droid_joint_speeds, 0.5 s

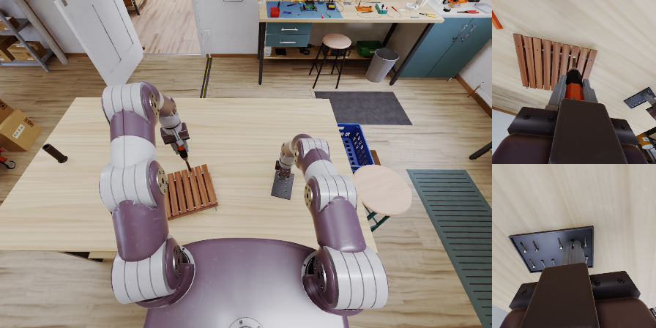R joints -2 87 9 51 0 32 -78, 549 -170 775, 0 0 -100, 99 -17 0, 2. L joints 11 54 4 79 0 42 8, 543 285 998, -1 0 -100, 33 -94 0, 31. Torso joints 830. Base. Camera 16 3 1693, 55 1 -83, 2 -100 0

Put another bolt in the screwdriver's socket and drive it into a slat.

[0.00, -0.17, 0.05, 0.14, 0.00, -0.02, 0.00, 1.00, 0.00, 0.00, 0.00, 0.00, 0.00, 0.00, 0.00, 1.00, 0.000, 0.000, 0.000, 0.000]
